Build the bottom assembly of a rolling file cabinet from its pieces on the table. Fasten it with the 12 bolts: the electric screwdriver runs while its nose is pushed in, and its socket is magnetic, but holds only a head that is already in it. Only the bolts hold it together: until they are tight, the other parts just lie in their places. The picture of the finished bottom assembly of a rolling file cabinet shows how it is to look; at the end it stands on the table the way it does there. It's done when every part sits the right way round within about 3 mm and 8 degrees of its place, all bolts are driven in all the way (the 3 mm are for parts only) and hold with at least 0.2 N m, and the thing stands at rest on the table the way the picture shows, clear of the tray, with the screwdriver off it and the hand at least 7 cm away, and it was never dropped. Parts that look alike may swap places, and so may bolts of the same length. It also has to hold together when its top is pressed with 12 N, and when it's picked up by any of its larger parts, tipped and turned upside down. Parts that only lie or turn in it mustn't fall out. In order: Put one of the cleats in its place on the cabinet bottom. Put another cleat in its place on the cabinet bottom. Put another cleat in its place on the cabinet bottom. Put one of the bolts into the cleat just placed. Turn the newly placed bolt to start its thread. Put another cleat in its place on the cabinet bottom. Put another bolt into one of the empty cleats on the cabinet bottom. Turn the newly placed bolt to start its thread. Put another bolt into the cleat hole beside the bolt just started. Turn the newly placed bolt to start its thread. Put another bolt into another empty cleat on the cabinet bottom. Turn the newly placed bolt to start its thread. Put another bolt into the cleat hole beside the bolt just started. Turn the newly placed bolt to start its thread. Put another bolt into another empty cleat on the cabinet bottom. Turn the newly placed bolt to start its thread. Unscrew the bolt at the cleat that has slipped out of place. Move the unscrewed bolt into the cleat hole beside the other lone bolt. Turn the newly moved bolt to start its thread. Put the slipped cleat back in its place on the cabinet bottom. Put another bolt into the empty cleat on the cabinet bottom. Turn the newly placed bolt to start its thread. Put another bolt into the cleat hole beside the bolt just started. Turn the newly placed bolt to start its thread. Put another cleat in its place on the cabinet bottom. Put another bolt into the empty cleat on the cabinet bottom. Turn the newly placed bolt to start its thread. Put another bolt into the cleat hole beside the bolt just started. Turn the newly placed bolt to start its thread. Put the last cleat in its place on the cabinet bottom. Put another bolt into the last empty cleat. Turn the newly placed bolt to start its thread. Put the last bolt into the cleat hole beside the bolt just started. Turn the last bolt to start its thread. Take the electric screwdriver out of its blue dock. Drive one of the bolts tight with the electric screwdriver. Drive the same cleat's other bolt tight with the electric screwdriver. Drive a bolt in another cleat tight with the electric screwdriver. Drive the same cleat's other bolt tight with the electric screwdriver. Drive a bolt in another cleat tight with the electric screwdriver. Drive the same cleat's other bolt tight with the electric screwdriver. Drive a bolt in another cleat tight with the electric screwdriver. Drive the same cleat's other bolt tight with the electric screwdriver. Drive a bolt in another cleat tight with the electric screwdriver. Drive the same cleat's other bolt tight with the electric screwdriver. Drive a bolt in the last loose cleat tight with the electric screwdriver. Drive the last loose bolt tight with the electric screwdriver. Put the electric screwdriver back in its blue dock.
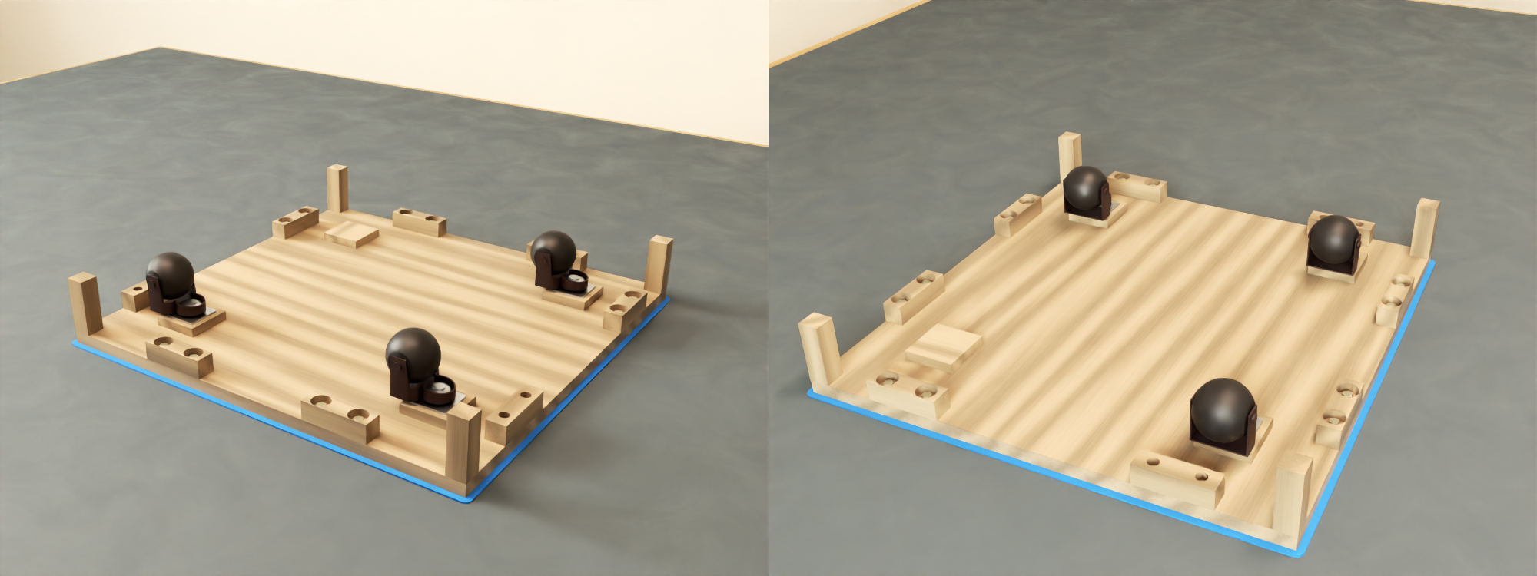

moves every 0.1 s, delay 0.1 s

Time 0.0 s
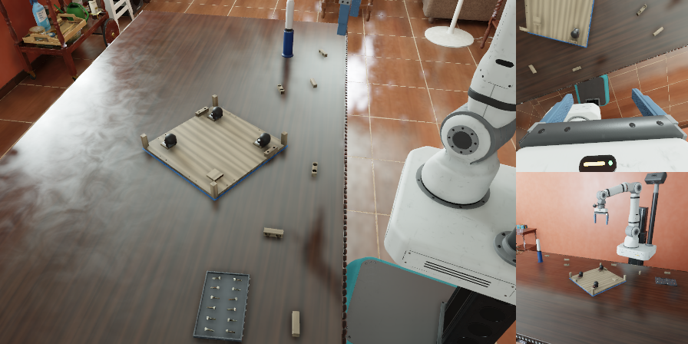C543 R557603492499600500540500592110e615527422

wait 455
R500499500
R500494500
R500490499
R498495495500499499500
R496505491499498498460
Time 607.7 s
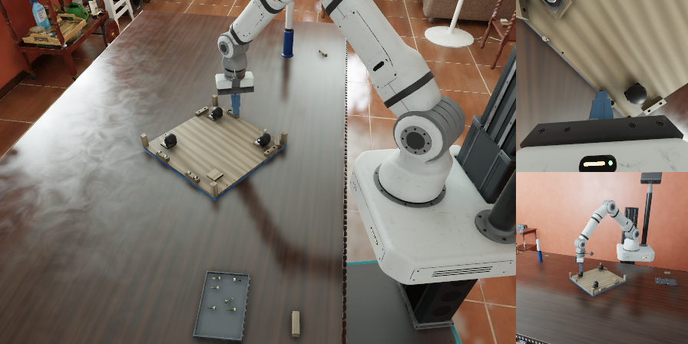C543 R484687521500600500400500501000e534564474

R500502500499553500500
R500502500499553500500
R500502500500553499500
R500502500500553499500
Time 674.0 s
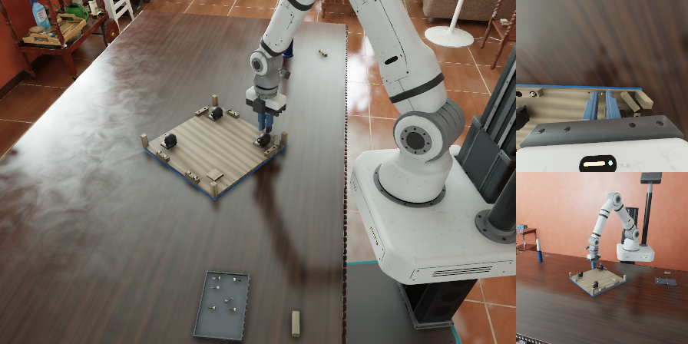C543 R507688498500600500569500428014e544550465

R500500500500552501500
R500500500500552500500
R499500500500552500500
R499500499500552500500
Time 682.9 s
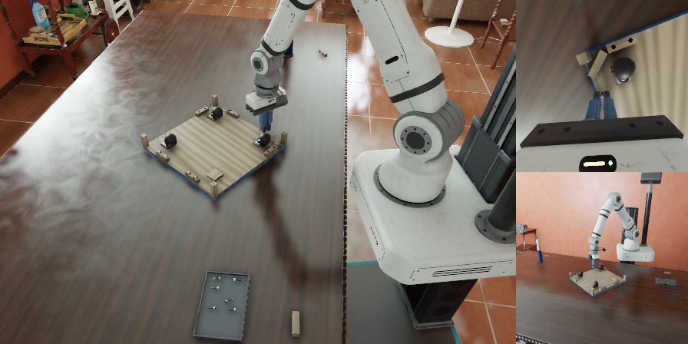C543 R507688499500600500416500445006e544550465

R500498500
hold
hold
hold
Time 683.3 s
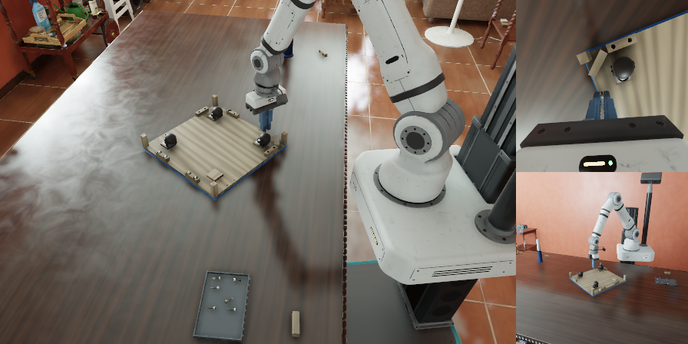C543 R507687499500600500416500445006e544549464

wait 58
R500498500
R500493500
R498488502
R493485506500503500500
R486486512500507500500
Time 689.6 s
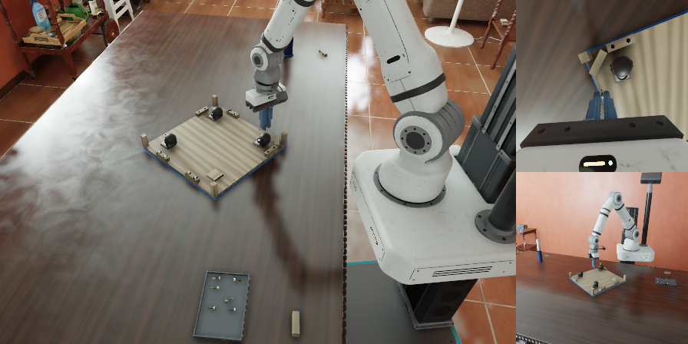C543 R507684500500600500416500446006e546548463

R478488519500511500500
R472491525500514500500
R468492529500517500500
R468493530500517500500
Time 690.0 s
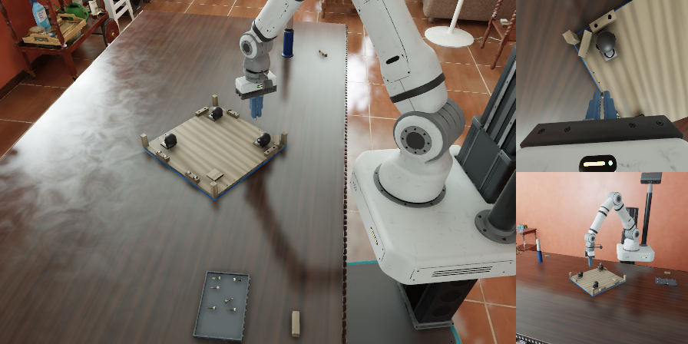C543 R497679508500600500408500461006e542552466

R470495528500516500500
R472499525501515501500
R475502522501513501500
R480505518500510500500
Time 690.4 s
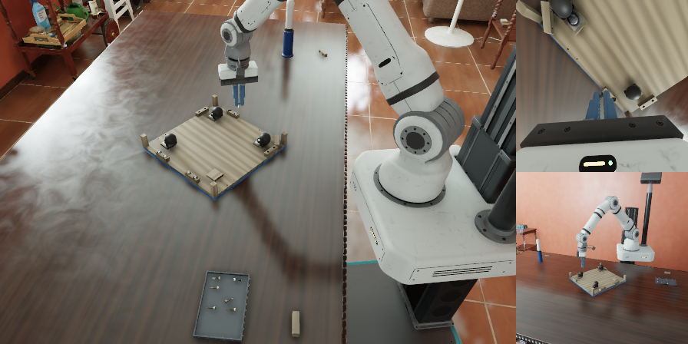C543 R484677520500600500401500484006e536560471

R485508513500508500500
R491510509500505500500
R496509504
R499507501501501501500
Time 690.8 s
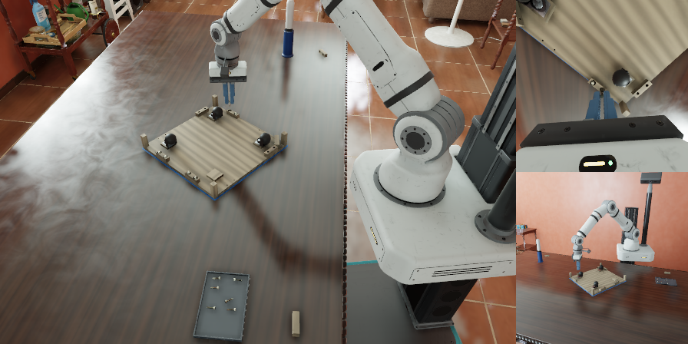C543 R479680525500600500400500494006e533565474

R500504499
R500501499500500500500
hold
hold
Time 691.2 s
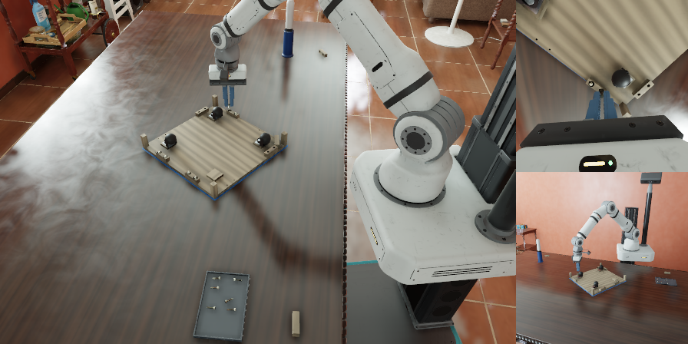C543 R478682525500600500400500494006e533566475

hold
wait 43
R501500500
R501502501500500499500
R501503501
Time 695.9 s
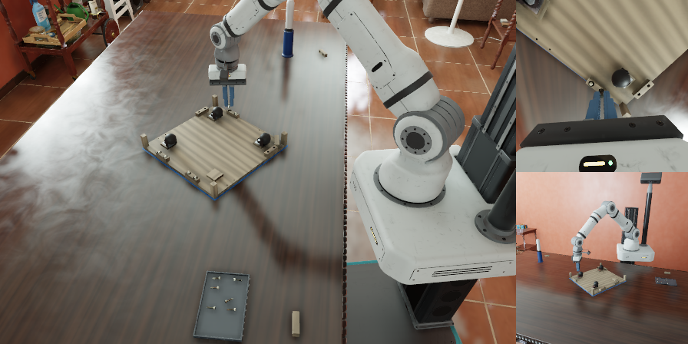C543 R479683525500600500400500494006e532566475

R500505501500500499500
R501505500
R500505500
R500504500
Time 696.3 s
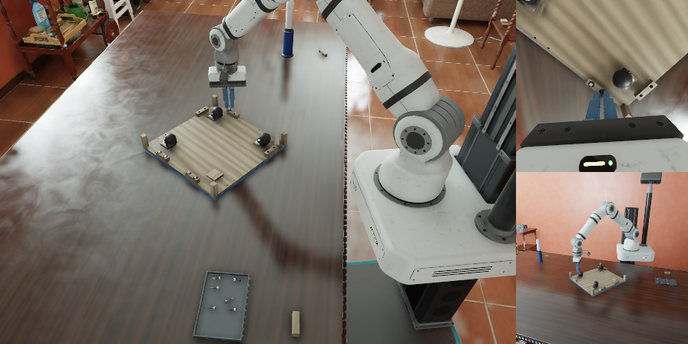C543 R479685525501600500400501494006e532567476

hold
R501502500
hold
R500502500
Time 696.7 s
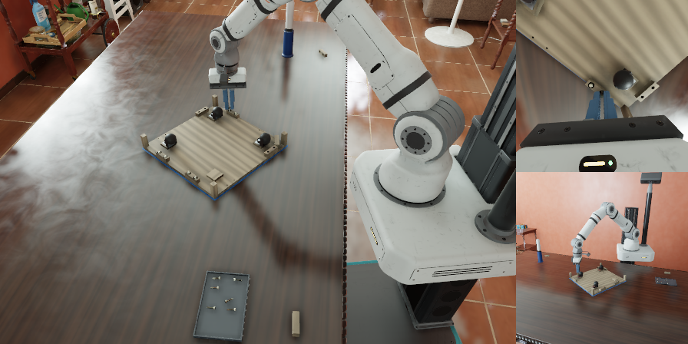C543 R479686525501600500400501494006e531568476

R500502500
R500502500
hold
R500503500
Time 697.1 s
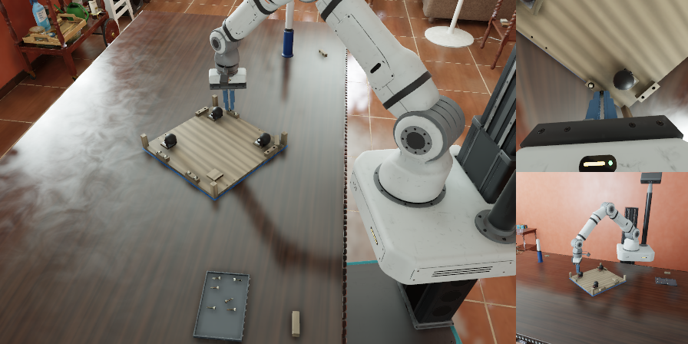C543 R479686525501600500400501494006e531568476

R500504500
R500500500
hold
hold
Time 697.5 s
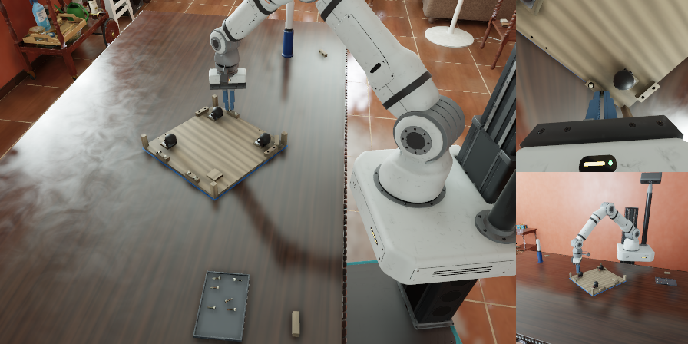C543 R479686525501600500400501494006e531568476

hold
hold
hold
hold
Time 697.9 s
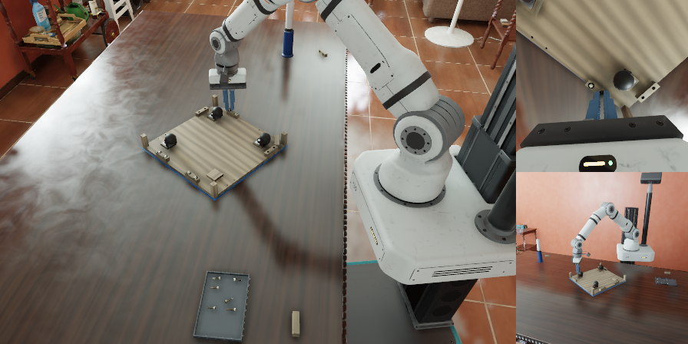C543 R479686525501600500400501494006e531568476

hold
hold
hold
hold
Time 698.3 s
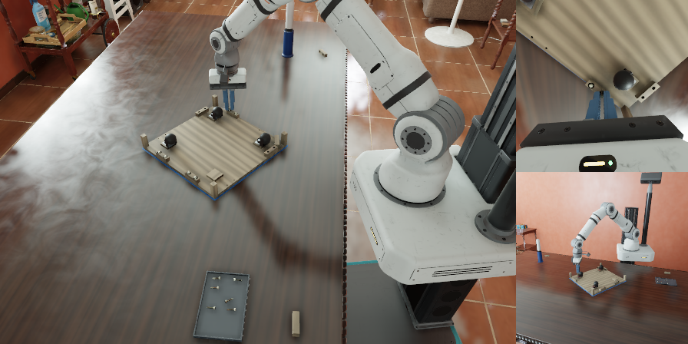C543 R479686525501600500400501494006e531568476

hold
R500499500
R500498500
hold
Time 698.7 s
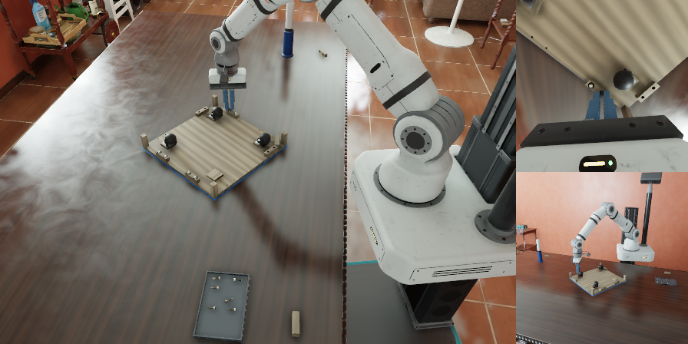C543 R479686525501600500400501494006e531568476

R501499499500500501500
hold
R500501499
R500502500
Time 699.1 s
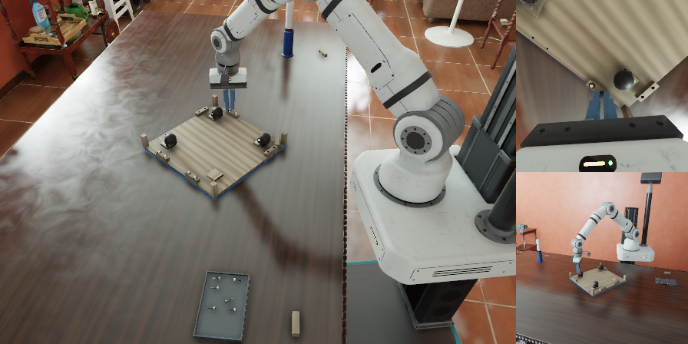C543 R479686525500600500400500494006e532567476

R500502500
R500501500
R500502500
hold
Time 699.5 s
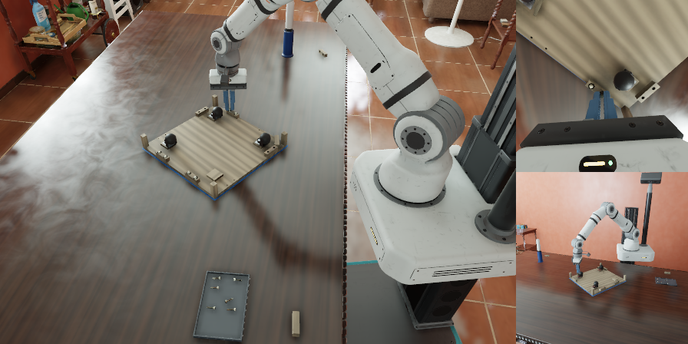C543 R479687525500600500400500494006e531568476

R500502500
hold
hold
hold
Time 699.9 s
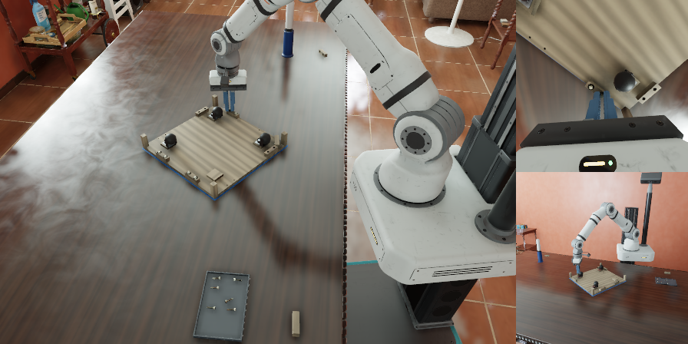C543 R479687525500600500400500494006e531568476

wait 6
R500500500500500500514
R500500500500500500507
hold
hold
hold
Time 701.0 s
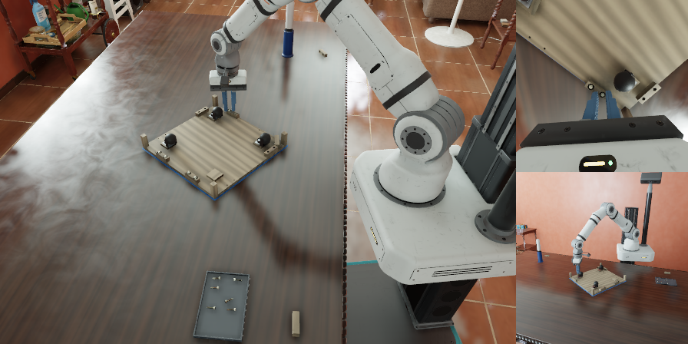C543 R479687525500600500400500494013e531568476

hold
hold
hold
hold
